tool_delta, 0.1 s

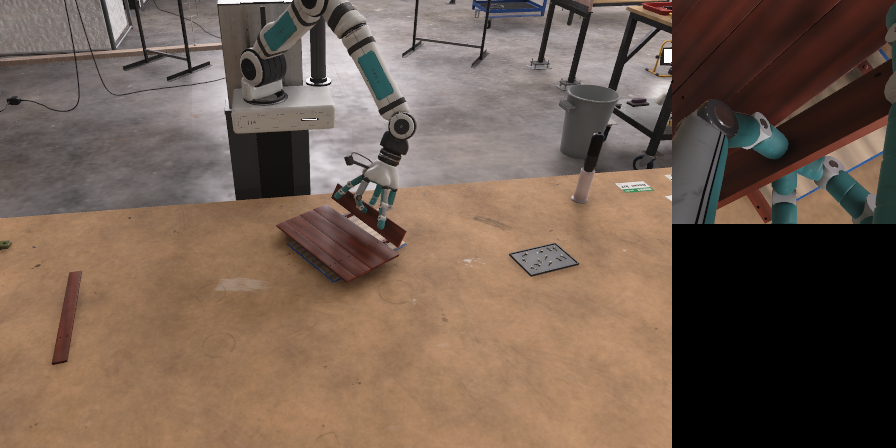R 81 789 1221, -37 88 -29, 74 47 48, 4, tips 0 -10 133, 98 -32 141, 6 8 133, -6 8 133, -99 -32 140. Base. Camera 864, 0 56 83, 100 0 0

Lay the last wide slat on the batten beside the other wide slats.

R499495494491502525496t500506495i495501503m496495495r504494496l505502503 B500500500
